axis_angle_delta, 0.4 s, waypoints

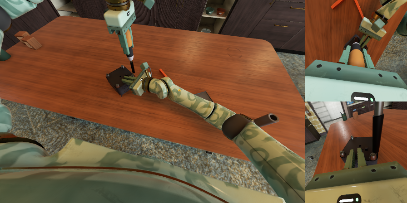R 484 230 94, 22 94 -25, 97 -22 1, 10. L 522 197 244, 0 -1 -100, -100 0 0, 34. Base. Head 14 60. Camera 181 16 481, 48 12 -87, 24 -97 0

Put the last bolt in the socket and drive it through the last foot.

right position: 0.0 0.0 -0.4; rotation: -0.93 0.37 -0.04 0.7
left position: 0.0 0.0 0.0; gripper: 0.0
base: 0.0 0.1 0.0
head: -0.2 0.0
